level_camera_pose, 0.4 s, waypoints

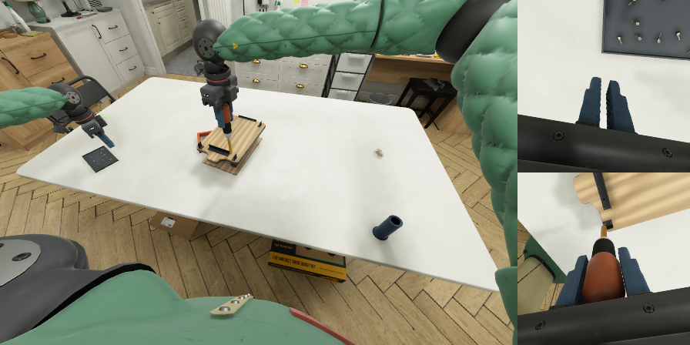R -104 346 510, 2 100 -2, 49 1 87, 35. L -625 525 602, 13 99 1, -64 8 76, 9. Camera 608, 0 76 65, 100 0 0
R474586378502600498549501587035 L344631401513599501436508576009

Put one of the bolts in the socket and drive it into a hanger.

R474586378502600498549501587000 L324638402500600500428500569009
